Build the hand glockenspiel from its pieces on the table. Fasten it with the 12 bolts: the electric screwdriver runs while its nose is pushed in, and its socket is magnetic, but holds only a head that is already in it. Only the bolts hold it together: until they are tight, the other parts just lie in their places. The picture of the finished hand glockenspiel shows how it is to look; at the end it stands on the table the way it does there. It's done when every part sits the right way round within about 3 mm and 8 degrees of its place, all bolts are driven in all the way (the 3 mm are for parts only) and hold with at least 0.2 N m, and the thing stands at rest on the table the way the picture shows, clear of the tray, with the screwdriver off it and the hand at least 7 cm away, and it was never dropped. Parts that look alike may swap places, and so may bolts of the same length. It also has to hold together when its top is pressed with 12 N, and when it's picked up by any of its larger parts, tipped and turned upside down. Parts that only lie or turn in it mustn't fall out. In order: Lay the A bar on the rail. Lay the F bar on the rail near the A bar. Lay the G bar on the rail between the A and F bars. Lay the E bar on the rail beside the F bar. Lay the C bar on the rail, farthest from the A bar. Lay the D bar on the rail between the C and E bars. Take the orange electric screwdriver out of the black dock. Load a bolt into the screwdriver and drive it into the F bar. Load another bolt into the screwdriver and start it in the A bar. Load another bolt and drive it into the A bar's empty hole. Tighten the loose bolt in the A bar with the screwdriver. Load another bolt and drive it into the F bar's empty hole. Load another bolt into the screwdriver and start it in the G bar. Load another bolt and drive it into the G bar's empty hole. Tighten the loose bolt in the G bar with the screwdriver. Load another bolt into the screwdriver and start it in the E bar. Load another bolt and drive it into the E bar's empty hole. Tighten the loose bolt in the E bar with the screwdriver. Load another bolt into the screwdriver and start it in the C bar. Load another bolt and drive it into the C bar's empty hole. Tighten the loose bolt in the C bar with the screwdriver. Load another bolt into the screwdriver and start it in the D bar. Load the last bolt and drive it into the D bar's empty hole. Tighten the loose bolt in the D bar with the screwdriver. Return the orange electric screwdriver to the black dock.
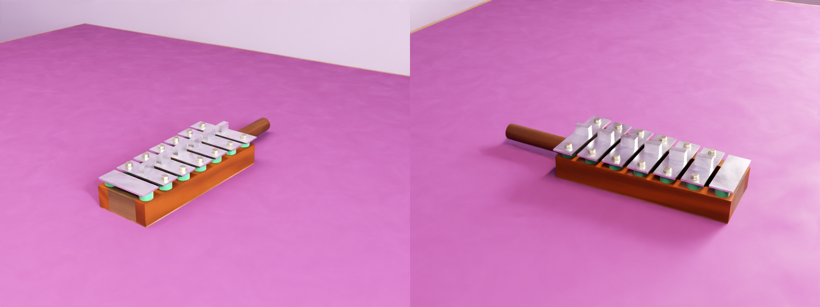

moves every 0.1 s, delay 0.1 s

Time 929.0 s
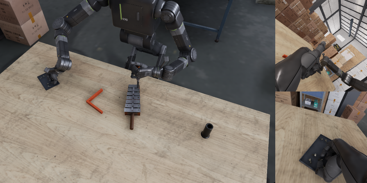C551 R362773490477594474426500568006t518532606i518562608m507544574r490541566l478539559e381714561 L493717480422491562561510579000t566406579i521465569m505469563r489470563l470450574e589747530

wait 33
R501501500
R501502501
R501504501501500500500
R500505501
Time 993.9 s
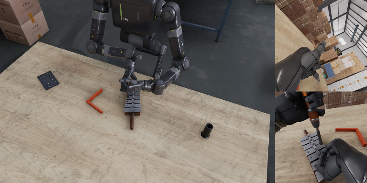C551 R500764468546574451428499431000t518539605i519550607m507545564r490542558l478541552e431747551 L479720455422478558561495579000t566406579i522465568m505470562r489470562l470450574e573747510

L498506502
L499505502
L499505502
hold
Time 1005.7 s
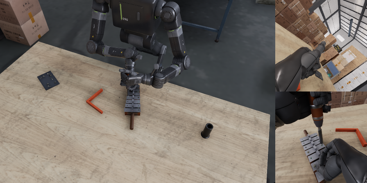C551 R500764468546574451428499431000t518539606i519550607m507545564r490542558l478541552e431747551 L479718465422491562561511579000t566406579i522465568m505470561r489471562l470450574e576749514

hold
hold
hold
hold
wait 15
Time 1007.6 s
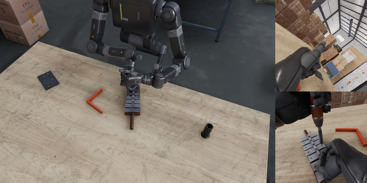C551 R499764468546574451428499431000t518539606i519550607m507545564r490542558l478541552e431747551 L479718465422491562561511579000t566406579i522465568m505470561r489471562l470450574e576749514

hold
hold
hold
hold
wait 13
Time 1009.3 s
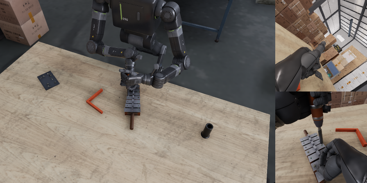C551 R499764468546574451428499431000t518539606i519550607m507545564r490542558l478541552e431747551 L479718465422491562561511579000t566406579i522465568m505470561r489471562l470450574e576749514

hold
hold
hold
hold
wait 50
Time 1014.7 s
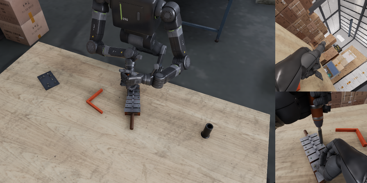C551 R499764468546574451428499431000t518539606i519550607m507545564r490542558l478541552e431747551 L479718465422491562561511579000t566406579i522465568m505470561r489471562l470450574e576749514

hold
hold
hold
hold
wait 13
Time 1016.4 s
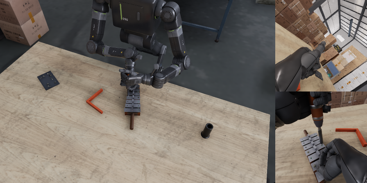C551 R499764468546574451428499431000t518539606i519550607m507545564r490542558l478541552e431747551 L479718465422491562561511579000t566406579i522465568m505470561r489471562l470450574e576749514

hold
hold
hold
hold
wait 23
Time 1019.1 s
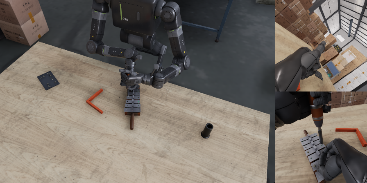C551 R499764468546574451428499431000t518539606i519550607m507545564r490542558l478541552e431747551 L479718465422491562561511579000t566406579i522465568m505470561r489471562l470450574e576749514

hold
hold
hold
hold
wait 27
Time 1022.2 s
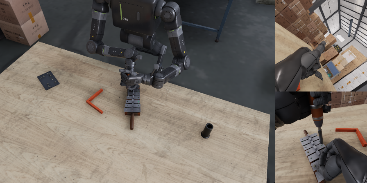C551 R499764468546574451428499431000t518539606i519550607m507545564r490542558l478541552e431747551 L479718465422491562561511579000t566406579i522465568m505470561r489471562l470450574e576749514

hold
hold
hold
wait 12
L499500500
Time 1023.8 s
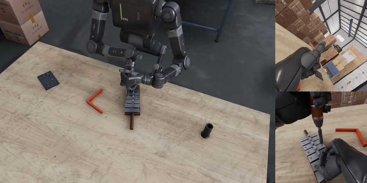C551 R499764468546574451428499431000t518539606i519550607m507545564r490542558l478541552e431747551 L479718465422491562561511579000t566406579i522465568m505470561r489471562l470450574e576749514

L499502500
L499503499
L499501499
L498499499
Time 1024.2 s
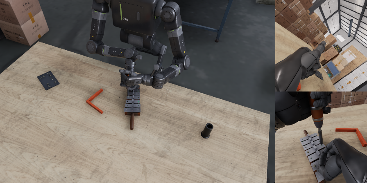C551 R499764468546574451428499431000t518539606i519550607m507545564r490542558l478541552e431747551 L479719465422491562561511579000t566406579i522465568m505470561r489471562l470450574e575749515

L498498499
hold
hold
hold
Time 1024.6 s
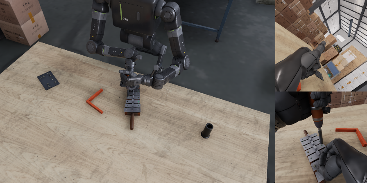C551 R499764468546574451428499431000t518539606i519550607m507545564r490542558l478541552e431747551 L479719465422491562561511579000t566406579i522465568m505470561r489471562l470450574e575749514

L500500500
L500501500
hold
L499501500
L499501500
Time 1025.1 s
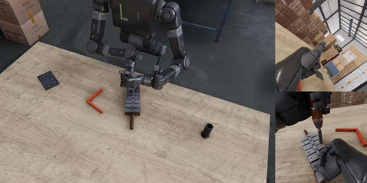C551 R499764468546574451428499431000t518539606i519550607m507545564r490542558l478541552e431747551 L479719464422491562561511579000t566406579i522465568m505470561r489471562l470450574e575749514

hold
L500500501
hold
L500499502499500500500
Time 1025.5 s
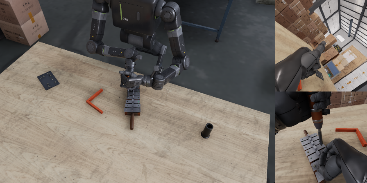C551 R499764468546574451428499431000t518539606i519550607m507545564r490542558l478541552e431747551 L479720465422491562561511579000t566406579i522465568m505470561r489471562l470450574e575749515

L499499502
L498499502
L497498501
L498498500
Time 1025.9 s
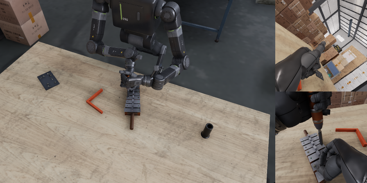C551 R499764468546574451428499431000t518539606i519550607m507545564r490542558l478541552e431747551 L479720465422491562561512579000t566406579i522465568m505470561r489471562l470450574e575749515

L498498499
L499499499
hold
L500500501500500500500
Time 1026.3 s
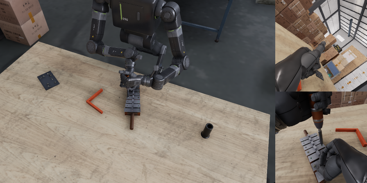C551 R499764468546574451428499431000t518539606i519550607m507545564r490542558l478541552e431747551 L479719465422491562561512579000t566406579i522465568m505470561r489471562l470450574e575749515

hold
L499500502
hold
hold
hold
